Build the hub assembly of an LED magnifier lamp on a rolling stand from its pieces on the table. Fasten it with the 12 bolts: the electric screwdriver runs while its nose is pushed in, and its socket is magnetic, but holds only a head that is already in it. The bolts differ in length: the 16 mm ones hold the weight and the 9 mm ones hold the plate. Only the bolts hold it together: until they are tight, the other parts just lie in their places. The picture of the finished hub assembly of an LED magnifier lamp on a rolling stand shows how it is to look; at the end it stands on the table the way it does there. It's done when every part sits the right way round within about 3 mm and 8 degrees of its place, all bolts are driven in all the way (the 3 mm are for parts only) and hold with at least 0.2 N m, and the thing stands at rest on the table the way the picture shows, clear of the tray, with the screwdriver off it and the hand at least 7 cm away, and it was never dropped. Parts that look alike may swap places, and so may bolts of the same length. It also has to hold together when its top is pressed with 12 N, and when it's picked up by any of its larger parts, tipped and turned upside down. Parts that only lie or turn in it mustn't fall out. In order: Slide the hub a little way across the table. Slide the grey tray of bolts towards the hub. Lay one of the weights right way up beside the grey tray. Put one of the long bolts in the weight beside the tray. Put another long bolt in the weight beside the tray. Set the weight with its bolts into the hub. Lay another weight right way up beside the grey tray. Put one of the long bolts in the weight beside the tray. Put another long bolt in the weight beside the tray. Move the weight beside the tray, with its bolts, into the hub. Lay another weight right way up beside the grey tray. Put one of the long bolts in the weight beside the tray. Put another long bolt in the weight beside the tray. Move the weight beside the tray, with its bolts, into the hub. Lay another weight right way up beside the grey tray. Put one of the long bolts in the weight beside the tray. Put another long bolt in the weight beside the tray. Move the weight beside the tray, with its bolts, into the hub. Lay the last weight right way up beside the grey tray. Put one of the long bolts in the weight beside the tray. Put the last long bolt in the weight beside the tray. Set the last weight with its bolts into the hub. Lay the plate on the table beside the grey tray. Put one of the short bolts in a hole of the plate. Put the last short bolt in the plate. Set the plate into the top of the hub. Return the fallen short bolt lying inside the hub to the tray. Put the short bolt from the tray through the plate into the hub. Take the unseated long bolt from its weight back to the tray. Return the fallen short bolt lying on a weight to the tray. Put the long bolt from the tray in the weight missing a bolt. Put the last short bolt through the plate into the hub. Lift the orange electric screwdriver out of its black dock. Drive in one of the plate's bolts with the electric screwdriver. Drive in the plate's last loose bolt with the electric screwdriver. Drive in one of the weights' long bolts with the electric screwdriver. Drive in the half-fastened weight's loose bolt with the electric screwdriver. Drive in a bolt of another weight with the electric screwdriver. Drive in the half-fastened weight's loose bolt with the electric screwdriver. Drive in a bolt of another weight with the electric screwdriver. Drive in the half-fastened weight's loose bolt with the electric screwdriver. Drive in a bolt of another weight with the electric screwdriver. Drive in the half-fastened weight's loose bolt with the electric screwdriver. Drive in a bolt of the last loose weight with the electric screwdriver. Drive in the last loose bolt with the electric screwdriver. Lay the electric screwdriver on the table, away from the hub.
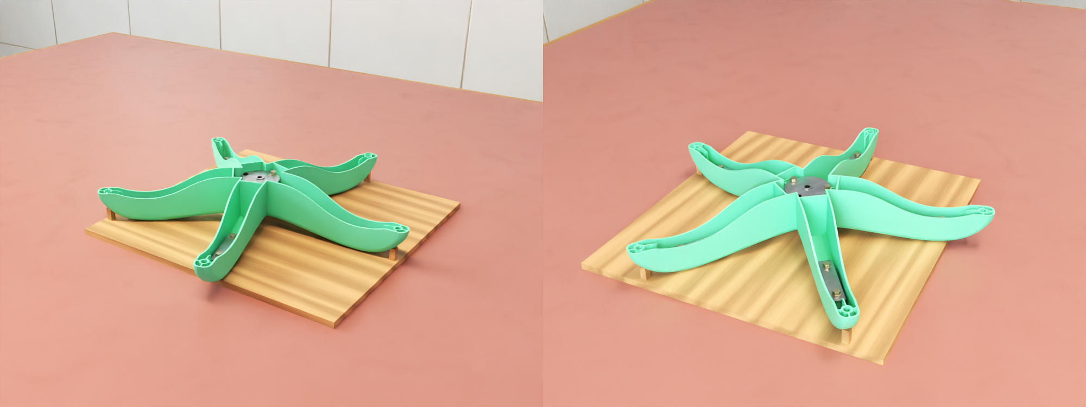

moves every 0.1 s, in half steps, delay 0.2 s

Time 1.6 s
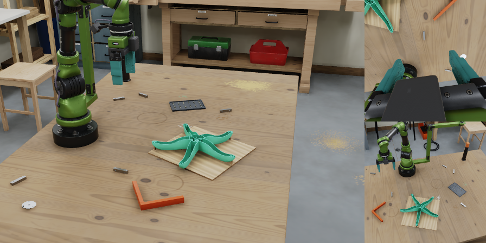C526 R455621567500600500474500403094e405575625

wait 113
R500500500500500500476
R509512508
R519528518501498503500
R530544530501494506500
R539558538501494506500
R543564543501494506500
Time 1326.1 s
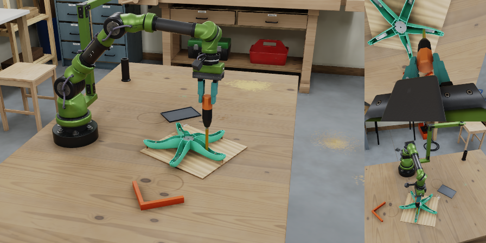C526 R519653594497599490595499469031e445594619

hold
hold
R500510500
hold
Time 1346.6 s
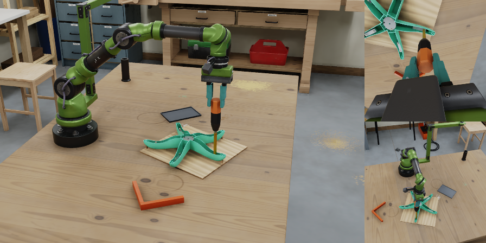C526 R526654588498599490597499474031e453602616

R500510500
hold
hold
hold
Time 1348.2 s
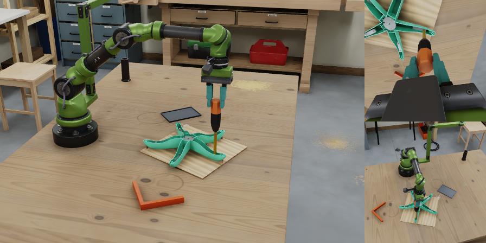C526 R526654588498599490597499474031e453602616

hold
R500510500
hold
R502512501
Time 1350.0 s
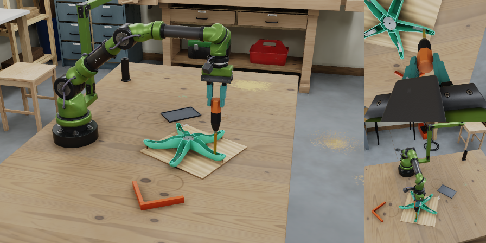C526 R526653588498599489597499474031e452601617

R472502524485500483500
R467504528483500482500
R467508528484500480500
R468510527484500480500
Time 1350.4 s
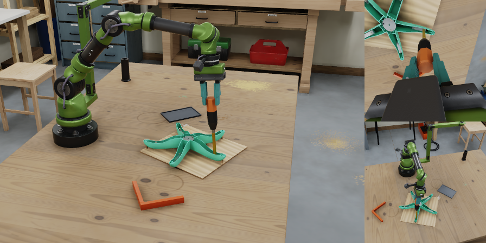C526 R520654593510597480596485475031e438587623

R468512527483500482500
R471514526483500482500
R473514523485500483500
R479510517490500486500
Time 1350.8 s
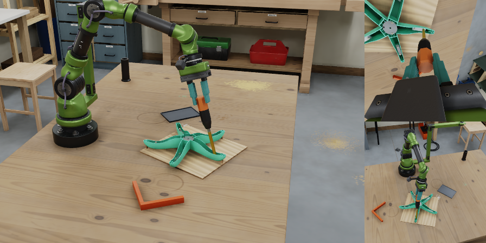C526 R514655598523592468592469477031e427581628

R489504509494500494500
R495498504
R496494502
R498492503
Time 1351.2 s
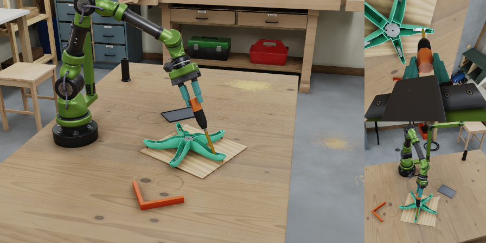C526 R509658602532586460589458480032e419578632

R499492502
hold
hold
hold
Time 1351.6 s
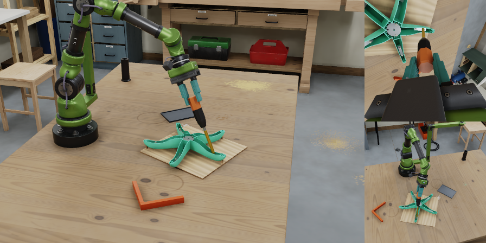C526 R509657602532586461589458480031e419577632

hold
hold
R502498501499500497500
hold
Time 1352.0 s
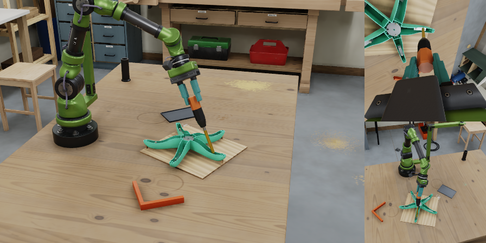C526 R509657602532586461589458480031e419577632

hold
R500498500
hold
hold
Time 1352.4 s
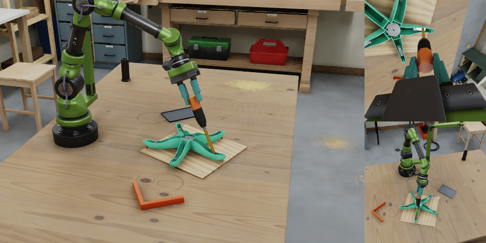C526 R509657602532586460588458480031e418577632

hold
hold
hold
hold
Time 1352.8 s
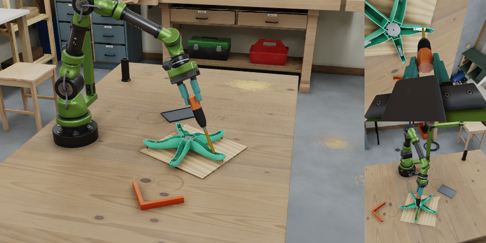C526 R509657602533586461588458480031e418577632

hold
hold
hold
hold
hold
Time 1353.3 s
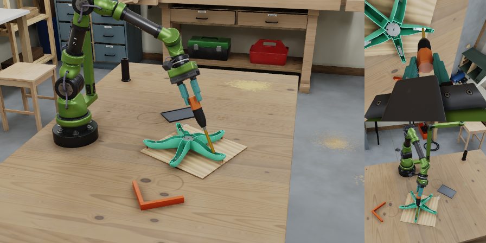C526 R509657602533586461588458480031e418577632

hold
hold
hold
hold
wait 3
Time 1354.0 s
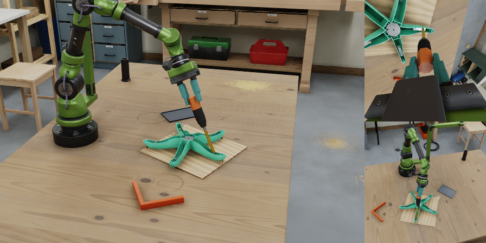C526 R509657602533586461588458480031e418577632

hold
hold
hold
hold
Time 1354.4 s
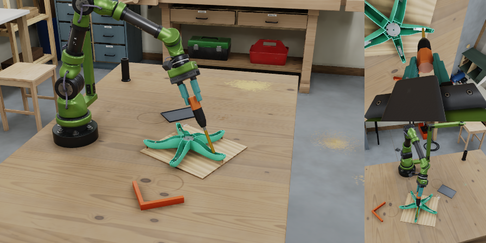C526 R509657602533586461588458480031e418577632

hold
hold
hold
hold
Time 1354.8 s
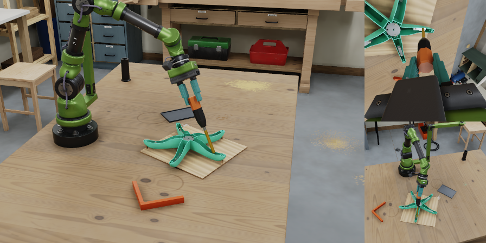C526 R509657602533586461588458480031e418577632

hold
hold
hold
hold
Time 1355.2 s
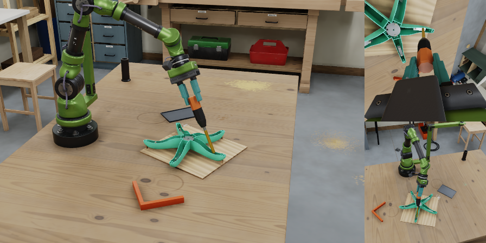C526 R509657602533586461588458480031e418577632

hold
hold
hold
hold
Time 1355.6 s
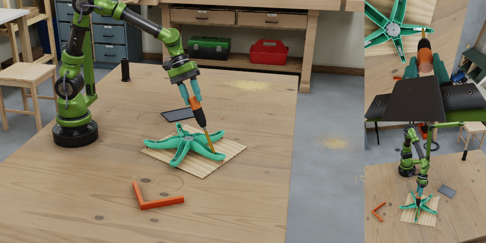C526 R509657602533586461588458480031e418577632

hold
hold
hold
hold
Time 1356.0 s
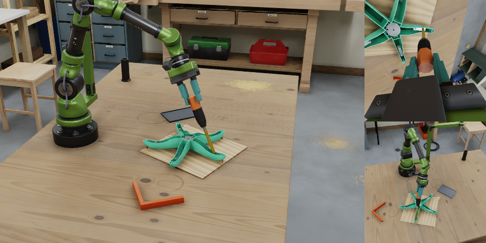C526 R509657602533586461588458480031e418577632

hold
hold
hold
hold
hold
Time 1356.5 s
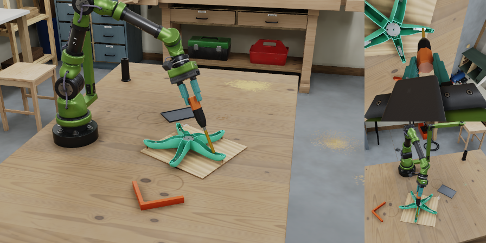C526 R509657602533586461588458480031e418577632

hold
hold
hold
hold
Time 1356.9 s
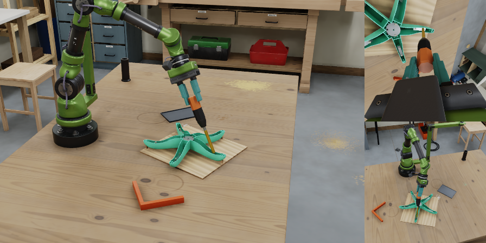C526 R509657602533586461588458480031e418577632

hold
hold
hold
hold
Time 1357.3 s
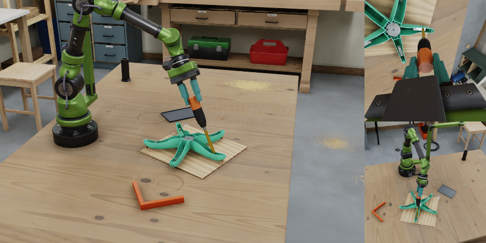C526 R509657602533586461588458480031e418577632

hold
hold
hold
hold
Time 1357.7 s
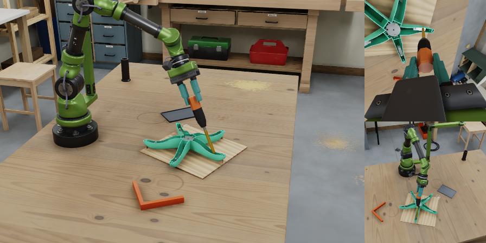C526 R509657602533586461588458480031e418577632

hold
hold
hold
hold
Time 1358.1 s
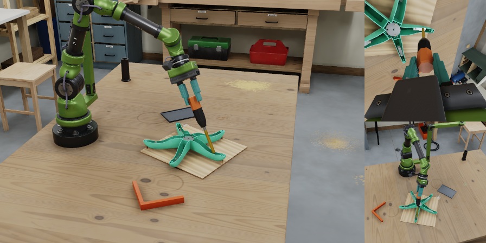C526 R509657602533586461588458480031e418577632

hold
hold
hold
hold
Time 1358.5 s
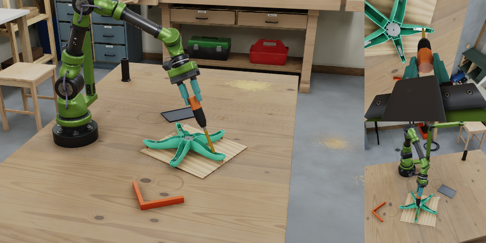C526 R509657602533586461588458480031e418577632

hold
hold
hold
hold
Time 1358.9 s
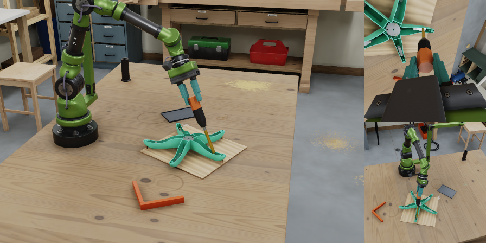C526 R509657602533586461588458480031e418577632

hold
hold
hold
hold
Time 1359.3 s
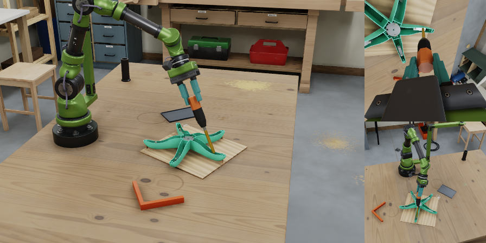C526 R509657602533586461588458480031e418577632

hold
hold
hold
hold
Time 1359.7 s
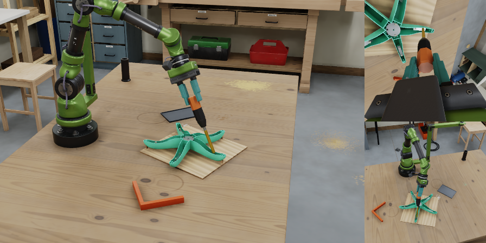C526 R509657602533586461588458480031e418577632

hold
hold
hold
hold
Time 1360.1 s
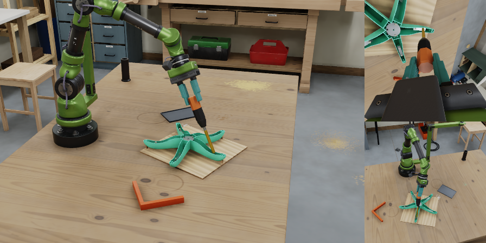C526 R509657602533586461588458480031e418577632

hold
hold
hold
hold
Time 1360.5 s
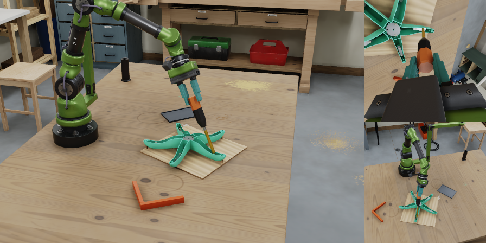C526 R509657602533586461588458480031e418577632

hold
hold
hold
hold
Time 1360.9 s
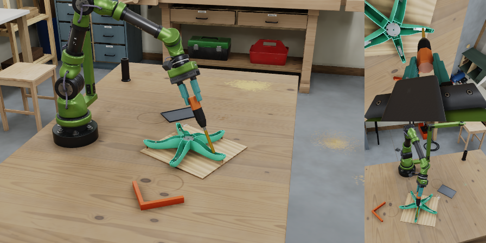C526 R509657602533586461588458480031e418577632

R500484500
R500466500
R492450502501500506500
R481444504502502516500
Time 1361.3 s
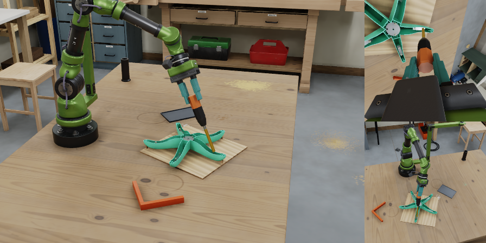C526 R509653602533586461588457480031e417577632

R472456506500502522500
R465478506501502527500
R462496506503502528500
R464504507501502527500
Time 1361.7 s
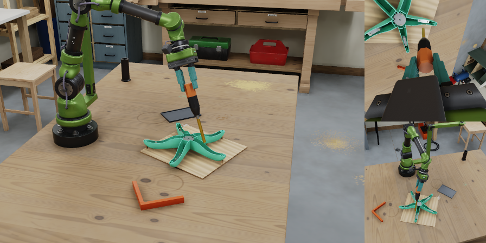C526 R504645603521590461593470479031e416577633

R469508506502502523500
R478512504502502518500
R487510501501502510500
hold
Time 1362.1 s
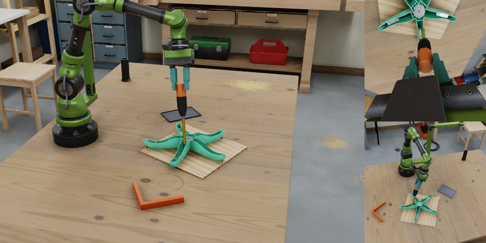C526 R496646605501593463597490477031e420578632

hold
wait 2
R500498500499500502500
hold
hold
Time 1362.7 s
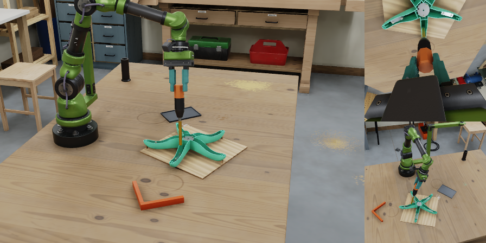C526 R496647605500593463597491476031e420578632

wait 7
R498502496
R494510487497500501500
R495516482
R498518489497500501500
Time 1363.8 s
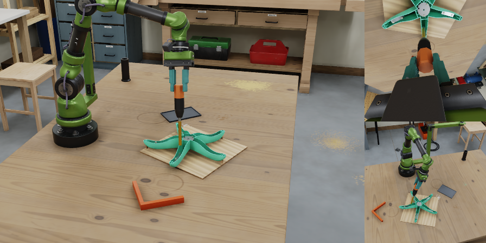C526 R495647604499593463597492477031e420578632

R501518496
R499514497
R499506497
R499502497
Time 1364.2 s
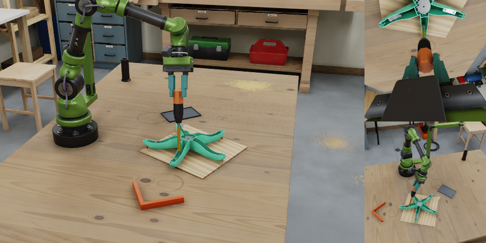C526 R495652602498592461597492477031e421578632

R501500496
R501500496
R501498488504500501500
R499496476513500502500
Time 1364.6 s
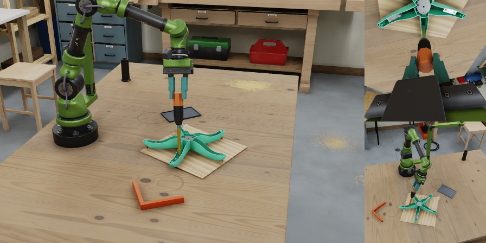C526 R495653601499592461597492477031e421578632

R501494467521500502500
R500496464523500501500
R500496464523500501500
R500498464523500501500
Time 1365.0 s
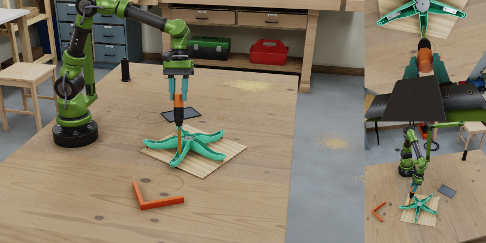C526 R495652596498595469597494476031e422579629

R502500465522500500500
R501502467519500501500
R500502478513500502500
R501502496502500501500
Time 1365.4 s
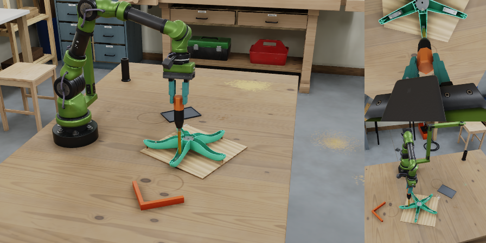C526 R495651588498599487597499476031e425581624

R501500510494500501500
R500496514493500500500
R499496512493500500500
hold
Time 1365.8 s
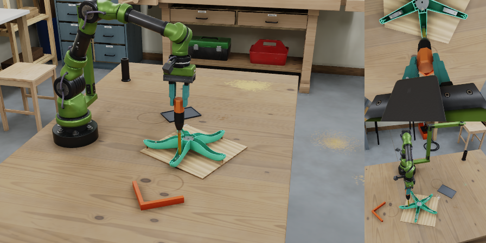C526 R495652586497600491597501476031e427581622

hold
R500500500
R500502500
hold
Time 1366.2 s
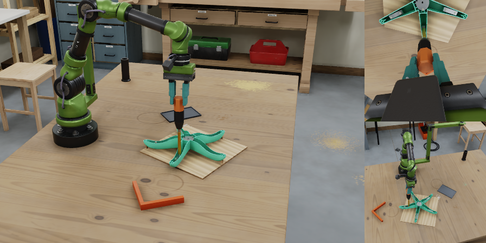C526 R495651588497599488597500476031e426581623

hold
hold
hold
hold
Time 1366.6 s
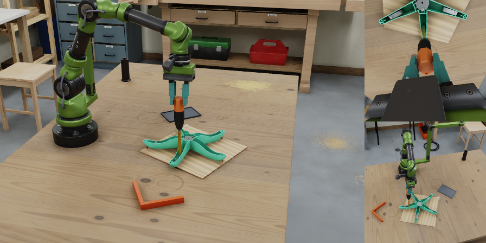C526 R495652588497599488597500476031e426581623

hold
R500502500
R500504500
R500508500
R500510500
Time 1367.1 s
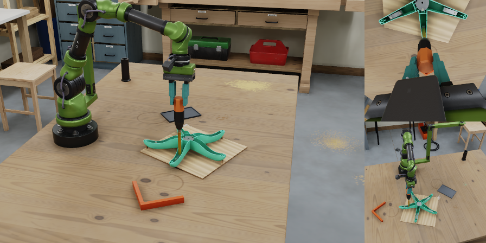C526 R495652588497599488597500476031e426581623

R498510499
R498512499
hold
hold
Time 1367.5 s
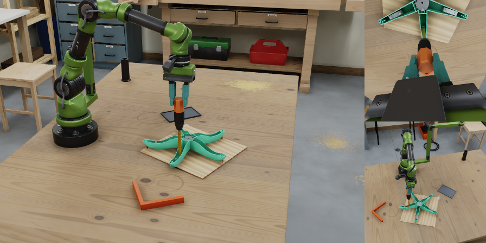C526 R495652588497599488597500476031e426581623

hold
hold
R500510500
hold
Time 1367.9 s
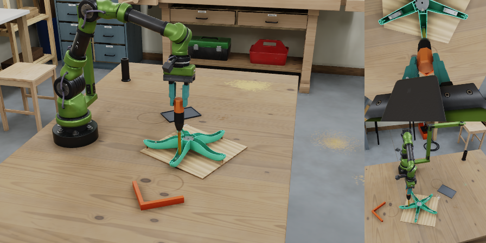C526 R495653588497599488597500475031e426581623

R500508500500500500500
hold
hold
R500510500
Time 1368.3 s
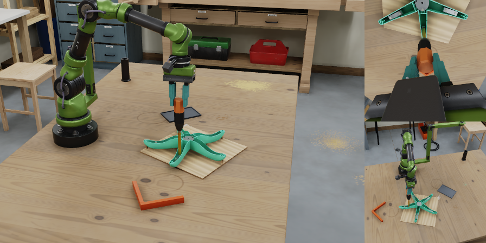C526 R495653588497599488597500475031e426581623

hold
hold
hold
hold
